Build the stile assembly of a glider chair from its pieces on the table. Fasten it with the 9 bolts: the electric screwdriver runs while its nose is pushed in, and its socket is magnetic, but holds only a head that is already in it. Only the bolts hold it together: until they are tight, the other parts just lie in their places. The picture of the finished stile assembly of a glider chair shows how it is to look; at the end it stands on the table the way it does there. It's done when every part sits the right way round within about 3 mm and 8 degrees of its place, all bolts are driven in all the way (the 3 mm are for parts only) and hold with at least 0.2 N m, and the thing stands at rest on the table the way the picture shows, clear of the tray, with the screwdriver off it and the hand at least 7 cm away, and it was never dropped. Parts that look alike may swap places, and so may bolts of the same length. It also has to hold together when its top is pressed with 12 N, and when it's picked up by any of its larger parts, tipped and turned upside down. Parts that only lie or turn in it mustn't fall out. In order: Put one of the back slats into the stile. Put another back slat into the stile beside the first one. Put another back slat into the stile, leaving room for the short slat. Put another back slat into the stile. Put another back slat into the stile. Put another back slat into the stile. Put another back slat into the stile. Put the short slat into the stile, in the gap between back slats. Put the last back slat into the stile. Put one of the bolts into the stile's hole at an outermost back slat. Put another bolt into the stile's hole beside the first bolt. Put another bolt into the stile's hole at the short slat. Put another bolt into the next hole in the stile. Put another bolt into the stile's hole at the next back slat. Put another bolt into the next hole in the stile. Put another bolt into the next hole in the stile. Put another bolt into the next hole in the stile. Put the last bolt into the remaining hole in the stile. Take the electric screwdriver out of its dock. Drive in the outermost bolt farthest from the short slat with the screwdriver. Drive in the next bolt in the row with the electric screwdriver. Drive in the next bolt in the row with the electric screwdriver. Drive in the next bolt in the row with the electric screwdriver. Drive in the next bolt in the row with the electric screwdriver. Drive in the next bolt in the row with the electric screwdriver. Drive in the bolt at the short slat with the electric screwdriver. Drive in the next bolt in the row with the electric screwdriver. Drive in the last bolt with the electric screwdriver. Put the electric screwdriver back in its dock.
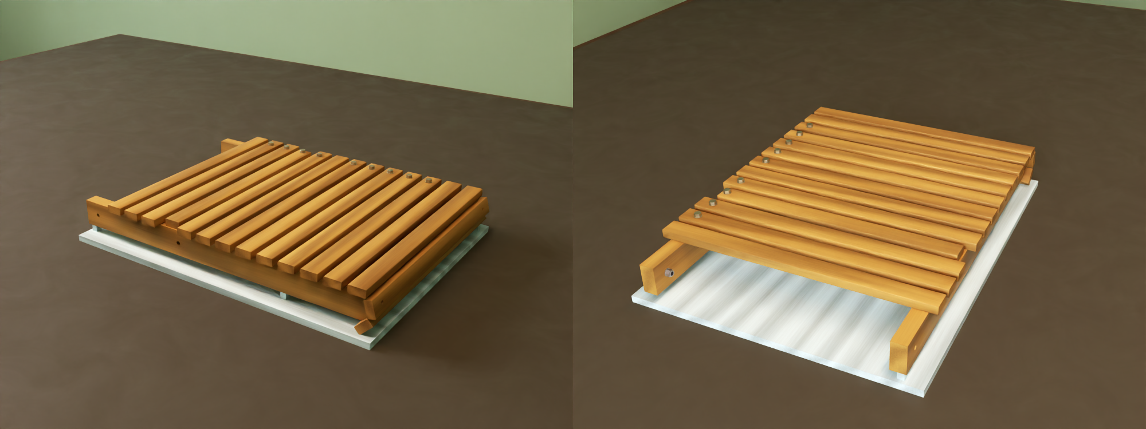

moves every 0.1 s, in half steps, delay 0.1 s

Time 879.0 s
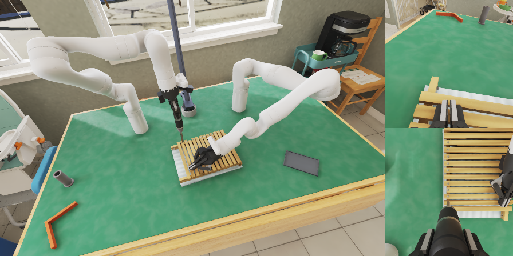C546 R473637401506600501529499404036e395551373 L487685359417549474463485592003e620607393

R498506499
R500506500
R500506500
R500508500
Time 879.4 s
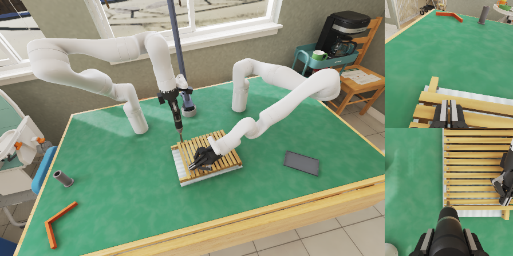C546 R473638400506600501529499404036e395552372 L487685359417549474463485592003e620607393

R500510500
hold
R500508500
hold
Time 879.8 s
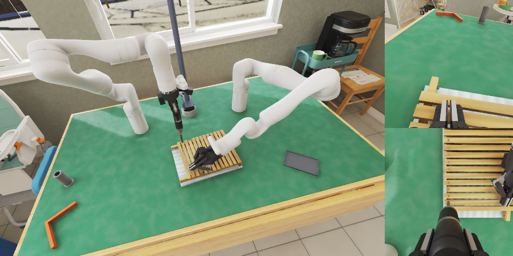C546 R473639401506600501528499404036e395552372 L487685359417549475463485592003e620607393

hold
R498508499
hold
R498508499 L499504502
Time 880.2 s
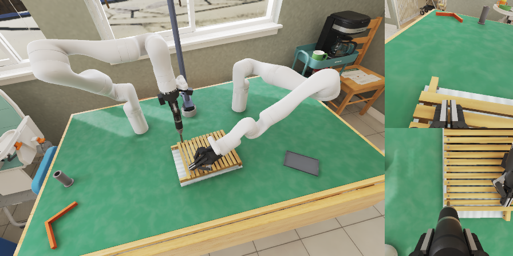C546 R473639401506600501529499404036e395552372 L487685359417549474463485592003e620607393

R498508499 L499500502
L498496501
R498508499 L490490499
L483488495
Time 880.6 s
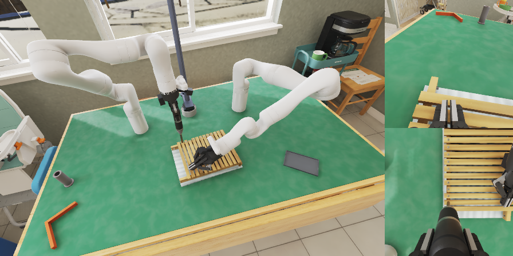C546 R473639401506600501529499404036e395552372 L486684359417549475463485592003e620606393

L477492491
R498508499 L479500492
L486502498
L496506499
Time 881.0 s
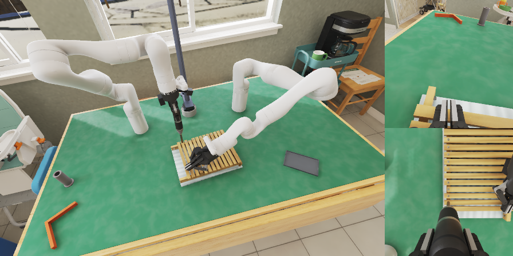C546 R473640401506600501529499404036e395552372 L482683358417550475463485592003e616604391

R498508499 L498508501
L498510501
L500508500
L501508498
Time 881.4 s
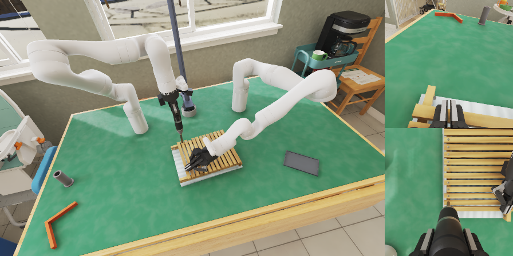C546 R473640401506600501529499404036e395552372 L482685358417550475463485592003e615606390

hold
R498508499
hold
hold
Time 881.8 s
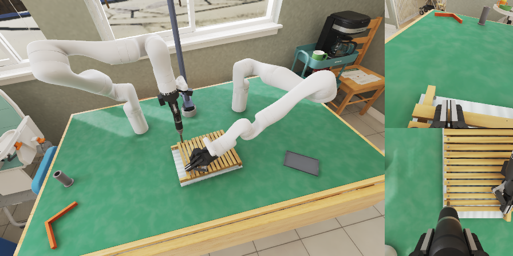C546 R473640401506600501529499404036e395552372 L482685358417549475463485592003e615606390

R498508499
hold
hold
hold
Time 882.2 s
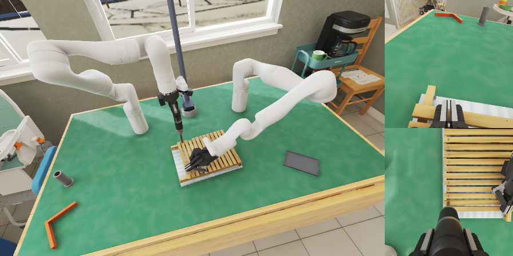C546 R473640401506600501529499404036e395552372 L482685358417549475463485592003e615606390

hold
R498508499
hold
hold
